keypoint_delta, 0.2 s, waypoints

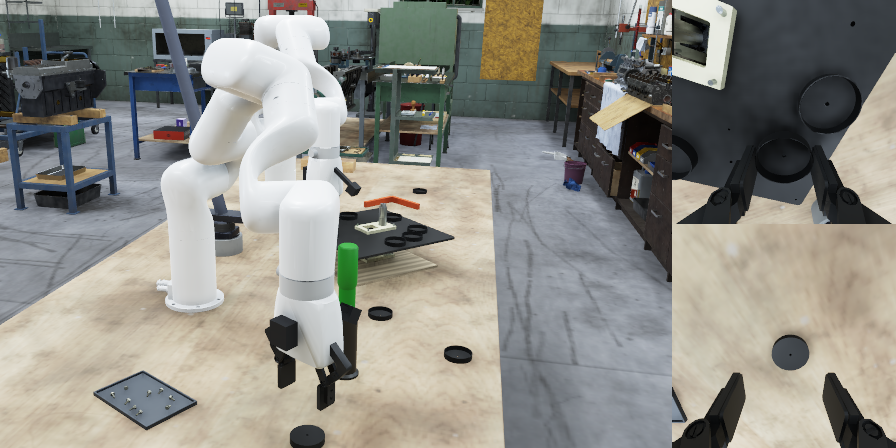R -35 506 852, 0 100 2, 74 2 -67, 72. L -24 473 1619, 0 100 0, -61 0 -79, 51. Camera 596, 1 29 96, 100 -2 0

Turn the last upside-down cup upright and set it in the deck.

R499524493502502495502498495 L500500500506500507495500492
